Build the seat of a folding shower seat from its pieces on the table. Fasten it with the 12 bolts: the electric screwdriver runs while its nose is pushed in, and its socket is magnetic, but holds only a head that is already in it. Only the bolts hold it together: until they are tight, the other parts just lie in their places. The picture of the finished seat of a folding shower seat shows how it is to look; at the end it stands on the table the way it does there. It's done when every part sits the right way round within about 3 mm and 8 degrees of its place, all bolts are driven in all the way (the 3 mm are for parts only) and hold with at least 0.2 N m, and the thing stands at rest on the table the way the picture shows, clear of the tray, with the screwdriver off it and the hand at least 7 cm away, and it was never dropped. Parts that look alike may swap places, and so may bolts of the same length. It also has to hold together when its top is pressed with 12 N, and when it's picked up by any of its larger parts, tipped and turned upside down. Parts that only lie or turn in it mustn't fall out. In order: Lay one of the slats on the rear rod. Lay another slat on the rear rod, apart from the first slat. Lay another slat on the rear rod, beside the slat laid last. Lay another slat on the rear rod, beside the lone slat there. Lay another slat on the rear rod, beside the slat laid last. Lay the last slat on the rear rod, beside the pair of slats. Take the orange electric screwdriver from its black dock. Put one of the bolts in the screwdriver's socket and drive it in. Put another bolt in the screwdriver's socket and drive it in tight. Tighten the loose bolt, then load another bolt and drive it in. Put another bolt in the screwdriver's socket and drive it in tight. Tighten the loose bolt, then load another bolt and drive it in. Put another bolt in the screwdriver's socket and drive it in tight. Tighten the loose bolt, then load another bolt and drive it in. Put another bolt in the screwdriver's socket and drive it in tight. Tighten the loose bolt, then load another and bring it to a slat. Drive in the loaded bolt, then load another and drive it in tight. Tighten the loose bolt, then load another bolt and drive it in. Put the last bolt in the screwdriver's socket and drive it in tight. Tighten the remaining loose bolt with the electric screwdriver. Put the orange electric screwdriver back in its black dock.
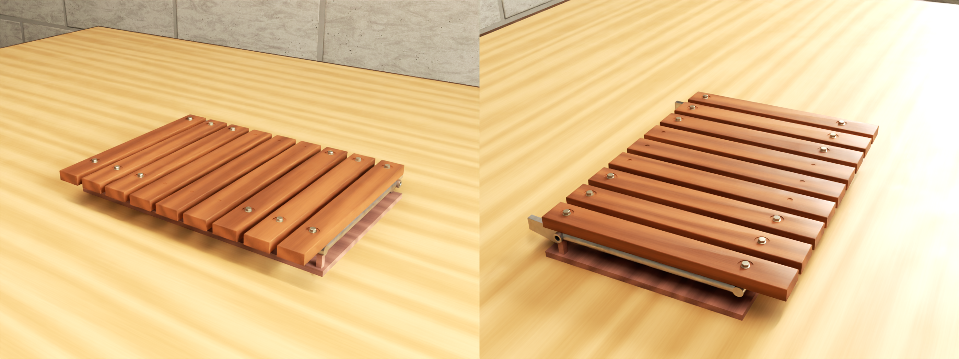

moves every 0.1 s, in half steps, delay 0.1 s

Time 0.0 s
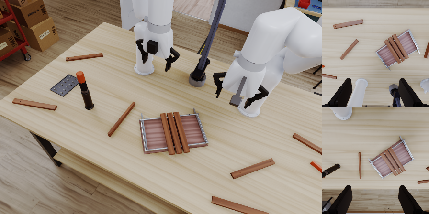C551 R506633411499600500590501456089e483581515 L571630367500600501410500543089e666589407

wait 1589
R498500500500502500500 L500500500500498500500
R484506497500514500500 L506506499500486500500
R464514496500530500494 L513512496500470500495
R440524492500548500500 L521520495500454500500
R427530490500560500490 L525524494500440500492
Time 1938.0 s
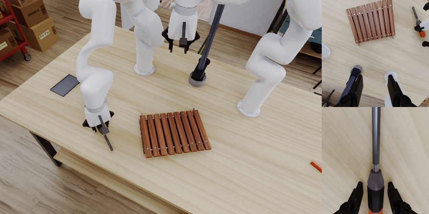C551 R445716393499600503414501449050e467592472 L529628432500600501400499503052e634580438

R500500500500500500460
R500500500500500500463
hold
hold
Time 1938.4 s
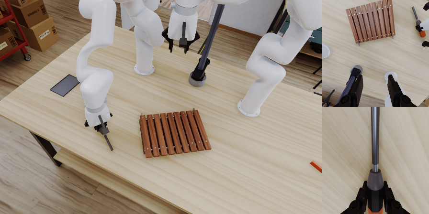C551 R445716393499600503414501449030e467592472 L529628432500600501400499503052e634580438

hold
hold
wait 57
R500498500
R500480500
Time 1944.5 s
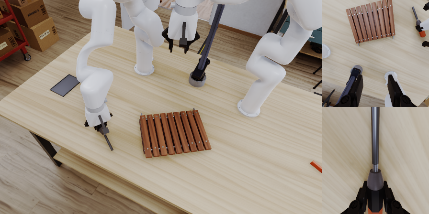C551 R445716393499600503414501449030e467592472 L529628432500600501400499503052e634580438

R500456502
R496430497
R496420499
R496416499
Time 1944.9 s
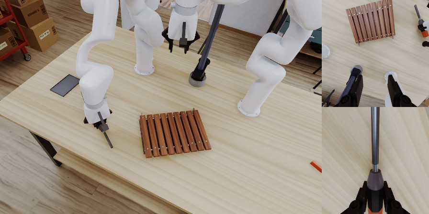C551 R445707393499600503414501449030e472588478 L529628432500600501400500503052e634580438

R498418498498502498500
R500434502497508495500
R497442504495516493500
R497456508491526490500
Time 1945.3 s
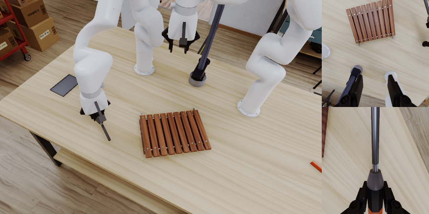C551 R444691393501600501412501453030e477584484 L529628432500600501400500503052e634580438

R492464513488536488500
R489474518486542484500
R489474516485544483500
R489476516485544481500
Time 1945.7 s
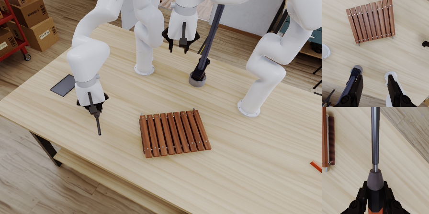C551 R443684396510599490403508477030e482582490 L529628432500600501400499503052e634580438

R489476518487544482500
R487474518487544480500
R491474515487542478500
R487476518490542476500
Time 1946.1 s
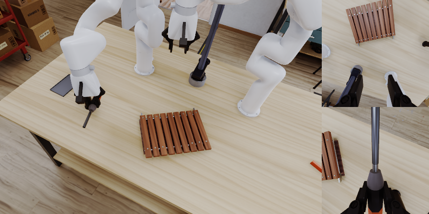C551 R441679399519595476402521507030e486580495 L529628432500600501400499503052e634580438

R489476516490542474500
R489476516490542472500
R489478516491540470500
R487476516493538470500
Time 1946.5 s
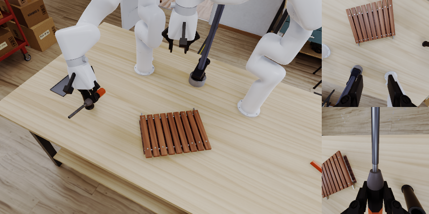C551 R439675403527589462415540534030e489580498 L529628432500600501400499503052e634580438

R489478516493538468500
R489478518493536466500
R489474516496536465500
R489474516496534465500
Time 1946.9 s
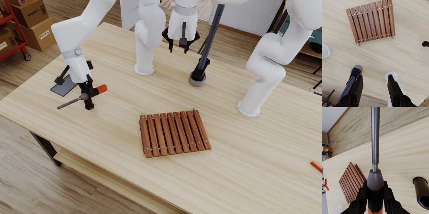C551 R437671406534581451436557551030e490580500 L529628432500600501400499503052e634580439

R489476516496534465500
R491478519496532461500
R491476519498530461500
R489474518499530459500
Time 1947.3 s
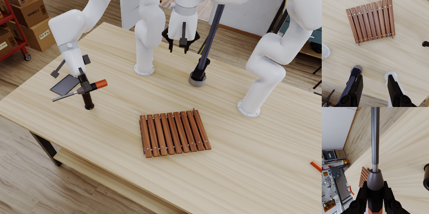C551 R434665410541568439472573562030e490580502 L529628432500600501400499503052e634580439

R491476517499528459500
R491478519499526457500
R491476519499524455500
R489476518499524455500
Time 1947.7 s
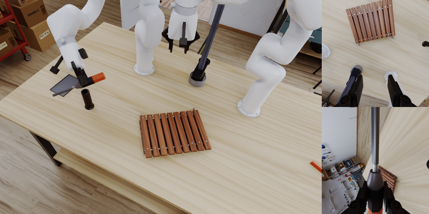C551 R433661413545557431503576565030e489580502 L529628432500600501400499503052e634580439

R487476518501522456500
R487476518502520454500
R489474516502518454500
R489476516502516452500
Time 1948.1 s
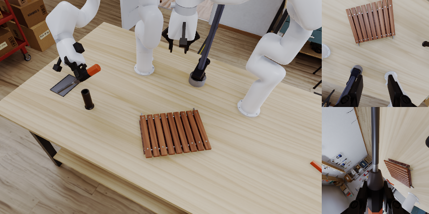C551 R430655417549540423542567562030e485580502 L529628432499600501400499503052e634580439

R489474516502516452500
R489476516502514452500
R491476517502510452500
R489476518502508450500
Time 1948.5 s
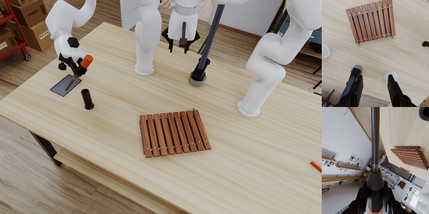C551 R428651420552526418566549557030e481580502 L529628432499600501400499503052e634580439

R489476520502508452500
R489476518502508452500
R489476518504506452500
R490486514503506460500
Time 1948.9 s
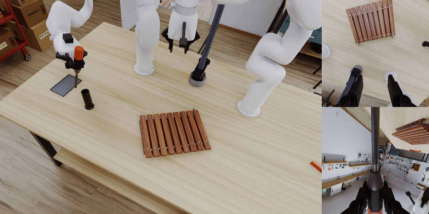C551 R425645425553508415583516553030e475582501 L529628432499600501400499503052e634580439

R494498509501504472500
R499514506501502484500
R499524504
R502518500
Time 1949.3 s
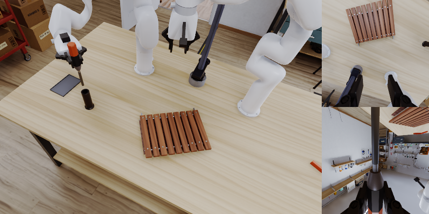C551 R423646427551500414586500551030e472583501 L529628432499600501400499503052e634580439

hold
R500498500
hold
hold
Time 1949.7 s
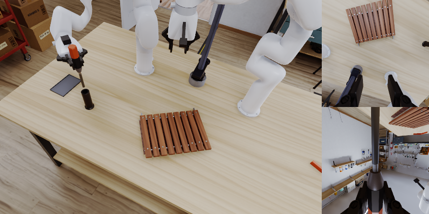C551 R424648427551500414586500551030e471583501 L529628432500600501400499503052e634580439

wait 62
R500504500498500498500
R498516500
R496528501
R496532501498500500500
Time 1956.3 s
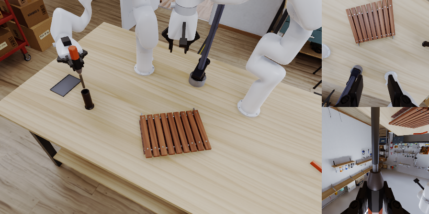C551 R423651427551499414586500551030e469584500 L529628432499600501400499503052e634580439

R498532502e473510502
R498532502498500500500
R499536504
R502548502
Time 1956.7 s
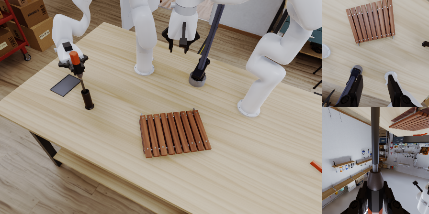C551 R423659427551498414586500551030e463586500 L529628432499600501400499503052e634580439

R502554500
R502556498
R502552500
R502544500
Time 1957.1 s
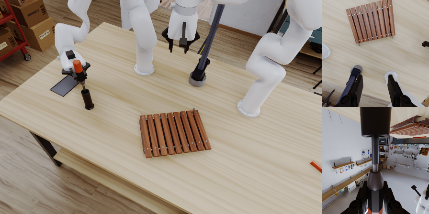C551 R423669427551498414586500551030e457589498 L529628432499600501400499503052e634580439

R500534500
R498522500
R498514500
R500510500
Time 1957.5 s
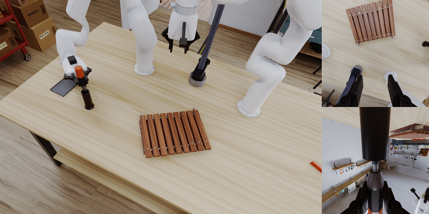C551 R423676427551498414586500551030e451592497 L529628432499600501400499503052e634580439

R500510498
R500512498
R500512498
R500512500
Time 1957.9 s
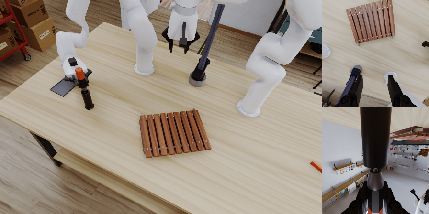C551 R423679427551498414586500551030e450594496 L529628432499600501400499503052e634580439

R500512500
R500512502
R500512502
R500510500
